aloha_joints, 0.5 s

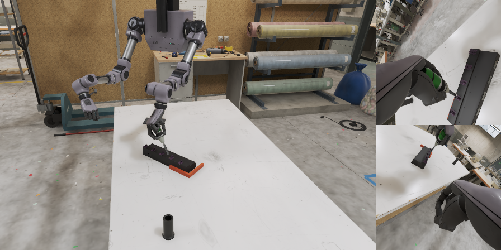R joints 28 7 73 38 -83 -60, 580 -230 142, 0 1 -100, 50 86 0, 0, tips 15 42 108, 21 49 109, 5 44 70, -11 41 62, -27 38 56. L joints 38 -6 62 -1 -75 -49, 646 236 180, -1 40 -91, -69 66 29, 29, tips 15 -25 124, 22 -69 126, 5 -68 126, -12 -43 56, -28 -40 51. Torso joints 563. Base. Camera 1695 779 831, -84 -31 -45, -36 93 2
[0.656, -0.097, 1.089, -0.023, -1.314, -0.852, 0.30, 0.015, -0.025, 0.124, 0.022, -0.069, 0.126, 0.005, -0.068, 0.126, -0.012, -0.043, 0.056, -0.028, -0.040, 0.051, 0.491, 0.114, 1.277, 0.672, -1.451, -1.052, 0.00, 0.015, 0.042, 0.108, 0.021, 0.049, 0.109, 0.005, 0.044, 0.070, -0.011, 0.041, 0.062, -0.027, 0.038, 0.056, 0.563, 0.000, 0.000, 0.000]

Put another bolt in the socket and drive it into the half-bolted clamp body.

[0.657, -0.097, 1.090, -0.023, -1.316, -0.851, 0.14, 0.018, -0.056, 0.113, 0.022, -0.051, 0.120, 0.004, -0.051, 0.118, -0.012, -0.043, 0.056, -0.028, -0.040, 0.051, 0.492, 0.114, 1.276, 0.672, -1.450, -1.053, 0.00, 0.016, 0.043, 0.108, 0.021, 0.048, 0.108, 0.005, 0.044, 0.069, -0.012, 0.041, 0.062, -0.027, 0.038, 0.056, 0.563, 0.000, 0.000, 0.000]
